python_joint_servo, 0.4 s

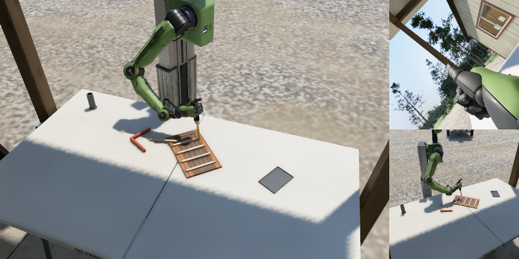R joints -36 38 93 58 113, 314 -242 205, 32 94 14, 90 -35 27, 0, tips 65 95 80, 23 34 63, 5 31 58, -11 30 58. Torso joints 762. Base. Camera 1180 -1316 1197, -50 57 -65, 76 65 -1
arm.servo_j([-0.622, 0.661, 1.624, 1.011, 1.978])
arm.gripper.move(0.000)
arm.move_thumb(0.065, 0.095, 0.080)
arm.move_index(0.023, 0.034, 0.063)
arm.move_middle(0.005, 0.031, 0.058)
arm.move_ring(-0.011, 0.030, 0.058)
torso.move(0.762)
base.move(0.000, 0.000, 0.000)

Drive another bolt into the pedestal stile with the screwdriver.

arm.servo_j([-0.619, 0.610, 1.571, 1.119, 1.902])
arm.move_thumb(0.064, 0.096, 0.080)
arm.move_index(0.022, 0.039, 0.060)
arm.move_middle(0.005, 0.036, 0.056)
arm.move_ring(-0.011, 0.033, 0.053)
torso.move(0.764)
